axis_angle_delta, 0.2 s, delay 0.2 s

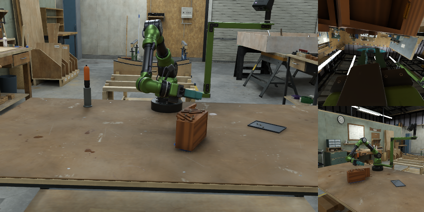R 423 116 176, -9 98 -20, -95 -15 -29, 26. Camera 1688 -30 473, -97 -1 -26, -1 100 3

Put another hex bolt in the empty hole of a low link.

position: -4.6 5.7 1.9; rotation: -0.15 -0.61 0.78 35.0
